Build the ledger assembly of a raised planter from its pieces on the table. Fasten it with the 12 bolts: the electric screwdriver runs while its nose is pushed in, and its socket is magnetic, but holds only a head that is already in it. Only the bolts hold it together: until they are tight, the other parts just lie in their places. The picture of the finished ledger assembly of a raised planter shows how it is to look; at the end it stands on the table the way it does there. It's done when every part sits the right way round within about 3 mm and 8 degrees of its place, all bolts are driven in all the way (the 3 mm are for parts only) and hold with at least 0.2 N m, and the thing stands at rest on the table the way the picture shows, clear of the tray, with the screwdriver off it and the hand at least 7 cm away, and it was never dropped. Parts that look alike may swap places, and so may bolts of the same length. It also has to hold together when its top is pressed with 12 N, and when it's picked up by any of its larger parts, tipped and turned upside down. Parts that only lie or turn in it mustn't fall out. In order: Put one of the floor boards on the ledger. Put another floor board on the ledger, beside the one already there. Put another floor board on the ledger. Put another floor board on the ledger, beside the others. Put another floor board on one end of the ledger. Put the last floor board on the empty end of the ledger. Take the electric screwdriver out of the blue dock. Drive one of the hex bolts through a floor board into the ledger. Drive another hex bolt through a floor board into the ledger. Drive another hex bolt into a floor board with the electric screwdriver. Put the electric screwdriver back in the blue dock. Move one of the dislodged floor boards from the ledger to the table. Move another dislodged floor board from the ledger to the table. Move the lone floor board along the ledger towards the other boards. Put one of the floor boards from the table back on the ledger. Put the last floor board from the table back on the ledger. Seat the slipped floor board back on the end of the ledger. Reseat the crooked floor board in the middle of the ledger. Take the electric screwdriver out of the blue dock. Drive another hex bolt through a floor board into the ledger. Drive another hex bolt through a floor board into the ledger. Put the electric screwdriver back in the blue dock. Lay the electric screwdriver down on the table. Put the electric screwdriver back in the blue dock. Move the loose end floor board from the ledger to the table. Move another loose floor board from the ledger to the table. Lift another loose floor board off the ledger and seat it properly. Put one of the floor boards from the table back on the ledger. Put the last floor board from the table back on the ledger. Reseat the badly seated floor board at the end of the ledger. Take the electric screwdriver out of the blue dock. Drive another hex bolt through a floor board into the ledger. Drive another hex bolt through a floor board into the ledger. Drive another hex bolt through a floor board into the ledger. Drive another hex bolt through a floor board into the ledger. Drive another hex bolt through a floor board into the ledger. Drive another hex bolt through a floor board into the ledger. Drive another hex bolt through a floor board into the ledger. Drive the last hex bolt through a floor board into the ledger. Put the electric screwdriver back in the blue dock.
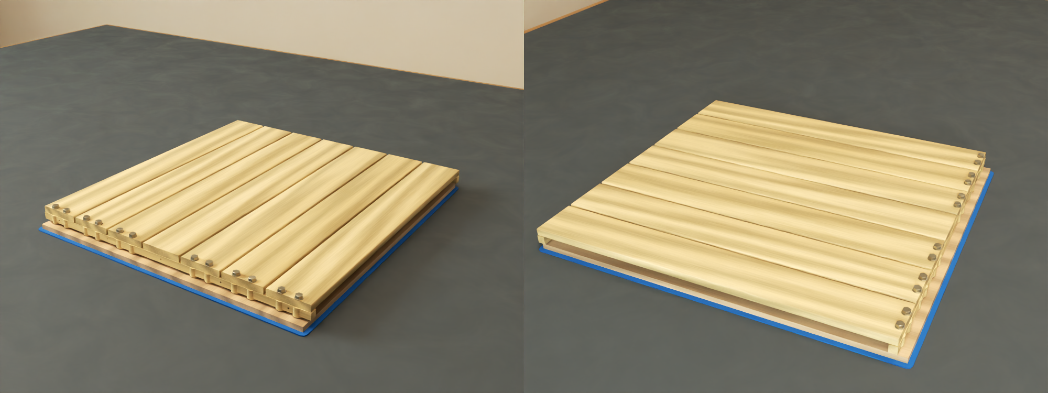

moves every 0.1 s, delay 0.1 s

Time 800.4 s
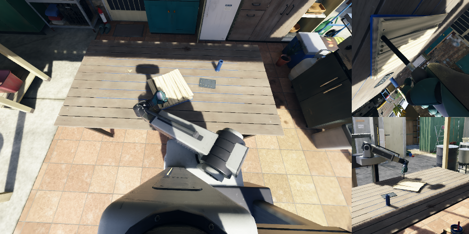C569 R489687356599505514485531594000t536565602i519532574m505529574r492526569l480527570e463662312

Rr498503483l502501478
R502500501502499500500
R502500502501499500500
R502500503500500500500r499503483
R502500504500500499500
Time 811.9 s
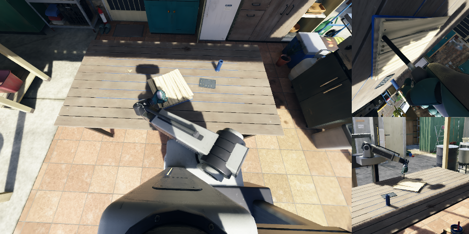C569 R489687357599505514485536592000t536565602i518532574m505529574r492526569l480527569e463661313

hold
hold
Rt499503499
hold
hold
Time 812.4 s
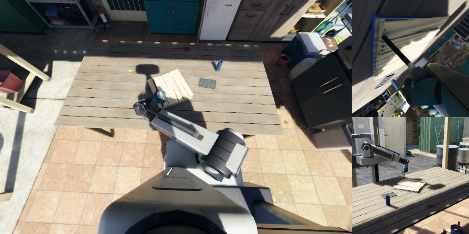C569 R489687357599505514485536592000t535566601i518532574m505529574r492526569l480527569e463661313

Rt499503499
hold
hold
hold
hold
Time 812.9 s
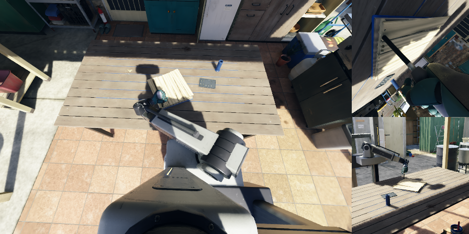C569 R489687357599505514485536592000t536565602i518532574m505529574r492526569l480527569e463661313

hold
hold
hold
Rr500504485
hold
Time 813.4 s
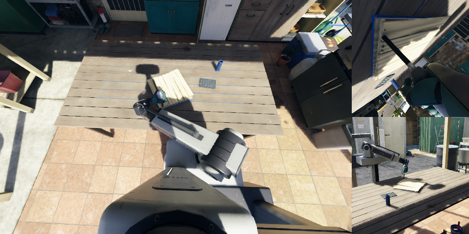C569 R489687357599505514485536592000t536565602i518532574m505529574r492526569l480527569e463661313

hold
Rr500503485
hold
hold
hold
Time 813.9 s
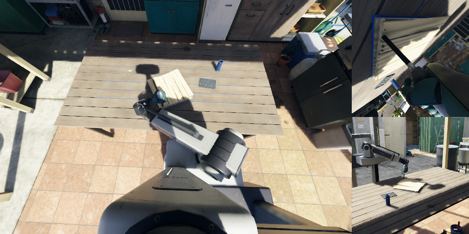C569 R489687357599505514485536592000t536565602i518532574m505529574r492526569l480527569e463661313

hold
hold
hold
Rr499503485
Rl503502478
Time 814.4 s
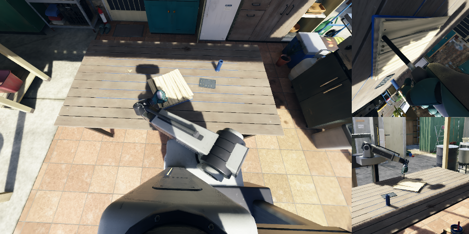C569 R489687357599505514485536592000t536565602i518532574m505529574r492526569l480527570e463661313

hold
hold
hold
R502499501r500503484
hold
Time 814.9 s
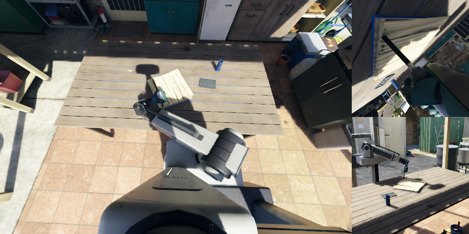C569 R489687357599505514485536592000t536565602i518532574m505529574r492526569l480527569e463661313

R502498501t498503498l502501479
hold
Rr499503484
hold
hold
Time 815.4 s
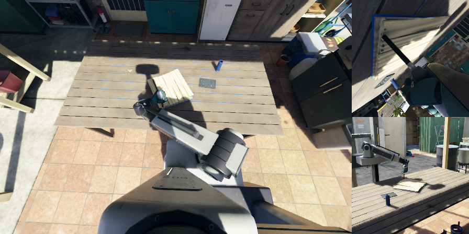C569 R490687357599505514485535592000t536566601i518532574m505529574r492526569l480527570e463661313

hold
Rt498503499
hold
hold
hold
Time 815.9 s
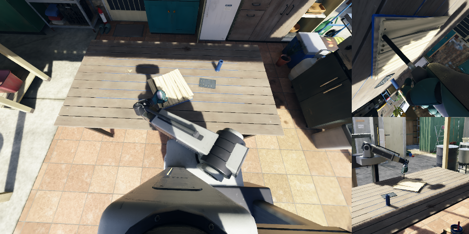C569 R490687357599505514485535592000t535565602i518532574m505529574r492526569l480527570e463661313

hold
Rt499503498
Rl502501478
R501499502
hold
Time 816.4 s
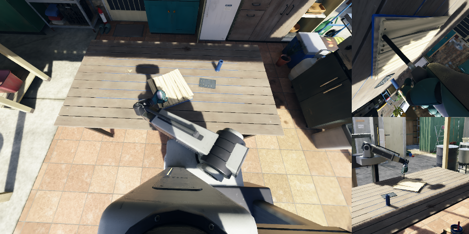C569 R490687357599505514485535592000t536565602i518532574m505529574r492526569l480527570e463661313

R501499501
R501499500502500501500r499503483
hold
R501499500502500501500
hold
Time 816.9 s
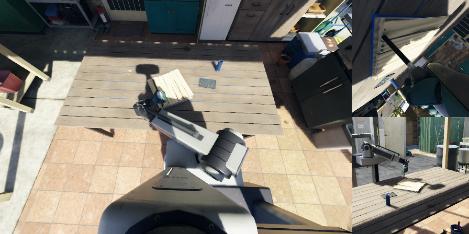C569 R489687357599505514485535593000t536565602i518532574m505529574r492526569l480527570e463661313

hold
hold
hold
hold
hold
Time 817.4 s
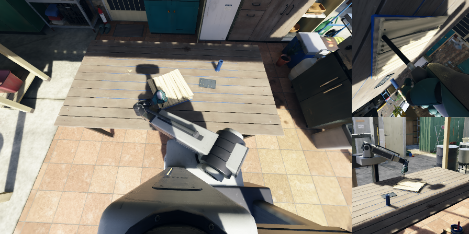C569 R489687357599505514485534593000t536565602i518532574m505529574r492526569l480527570e463661312

Rr499502483
hold
hold
R501500500
R502500500502500501500t498504498
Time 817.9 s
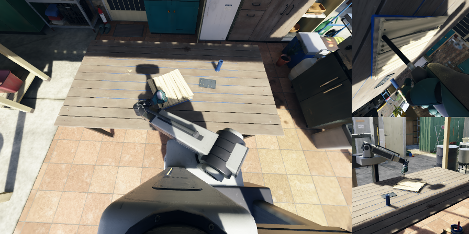C569 R489687357599505514485534593000t536565602i518532574m505529574r491526569l480527569e463661312

hold
R501499500503500500500
R501499499
hold
hold
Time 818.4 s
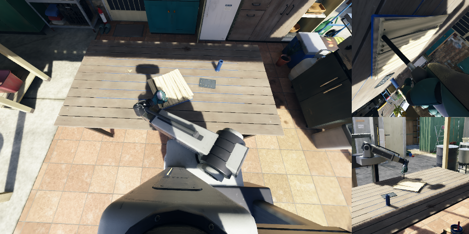C569 R490687356599505514485533593000t536565602i518532574m505529574r491526569l480527569e463661312

hold
hold
hold
hold
Rr500503483
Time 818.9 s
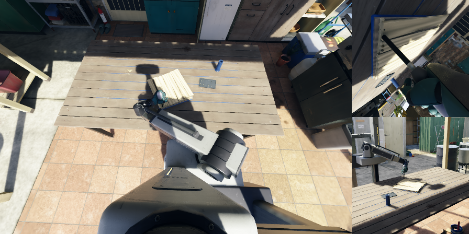C569 R490687356599505513486533593000t536565602i518532574m505529574r491526569l480527570e463661312

hold
hold
R501499500503499500500
hold
R501499499503499500500
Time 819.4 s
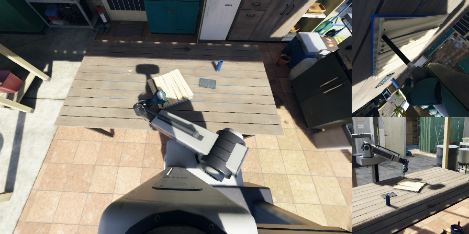C569 R490687356599505514485532593000t536565602i518532574m505529574r492526569l480527570e463661312

hold
hold
R501499499503499500500
hold
hold
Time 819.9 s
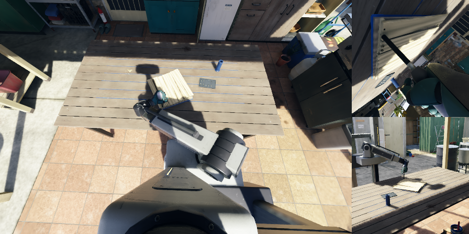C569 R490687356599506513486532594000t536565602i518532574m505529574r492526569l480527570e463661312

hold
hold
hold
hold
hold
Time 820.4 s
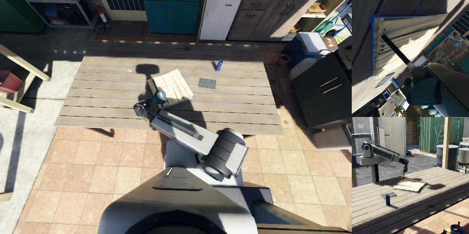C569 R490687356599506513486532594000t536565602i518532574m505529574r492526569l480527570e463661312

hold
hold
hold
hold
Rr499502483
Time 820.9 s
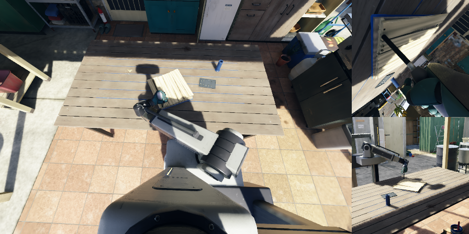C569 R490687356599506513486532594000t536565602i518532574m505529574r492526569l480527570e463661312

hold
hold
Rt499504498
hold
hold
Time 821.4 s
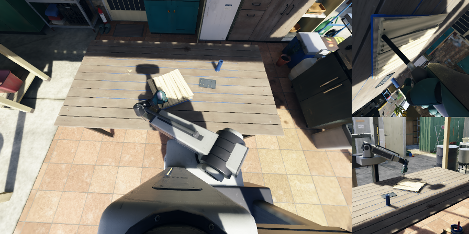C569 R490687356599506513486532594000t536565602i518532574m505529574r492526569l480527570e463661312

hold
hold
hold
hold
R500499500
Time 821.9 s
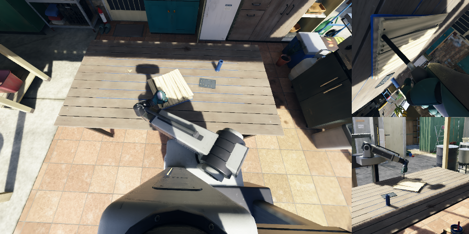C569 R486684359599506513486532594000t536565602i518532574m505529574r492526569l480527570e459658315

hold
hold
hold
Rr500503482l503501477
hold
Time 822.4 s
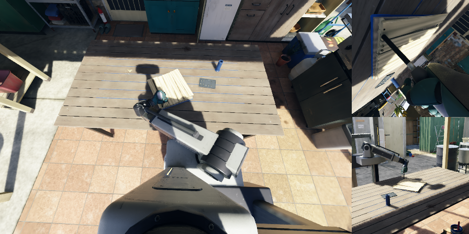C569 R486684359599506513486532594000t536565602i518532574m505529574r491526569l480527570e459658315

hold
hold
hold
Rt498504498l502501477
hold
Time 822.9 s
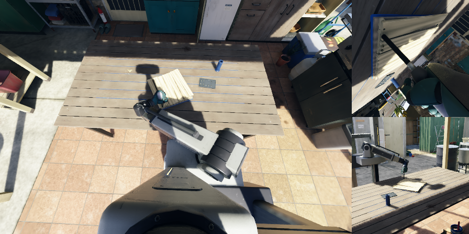C569 R486684359599506513486532594000t536565602i518532574m505529574r492526569l480527570e459658315

hold
hold
Rt498504497
hold
hold
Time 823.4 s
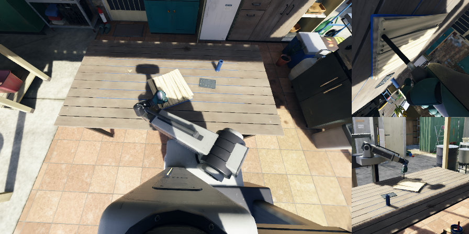C569 R486684359599506513485532594000t536565602i518532574m505529574r492526569l480527570e459658315

hold
Rr499502482
hold
hold
hold
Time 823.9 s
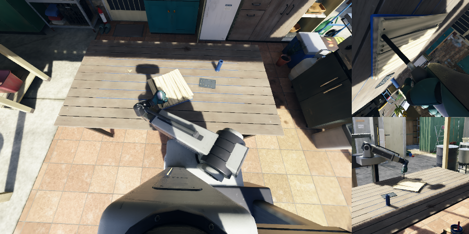C569 R486684359599506513485532594000t536566601i518532574m505529574r492526569l480527570e459658315

Rt498503499
hold
hold
hold
hold
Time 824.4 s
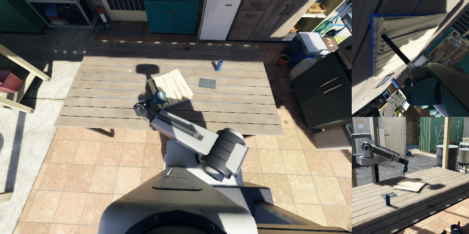C569 R486684359599507513485532594000t536565602i518532574m505529574r492526569l480527570e459658315

hold
Rl502501478
hold
Rt499503498
Rr500503483
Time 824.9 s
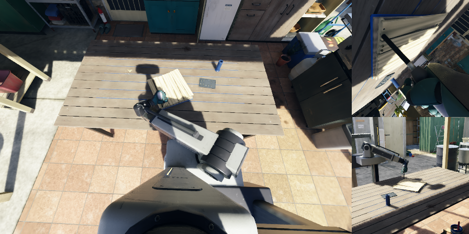C569 R486684359599507513485531594000t536565602i518532574m505529574r492526569l480527570e459658315

hold
hold
hold
Rl501501477
hold
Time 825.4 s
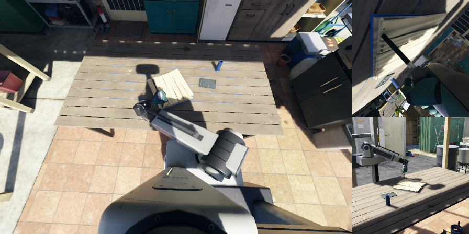C569 R486684359599507513485531594000t536565602i518532574m505529574r492526569l480527570e459658315

hold
Rl502501477
hold
Rr499503483
hold
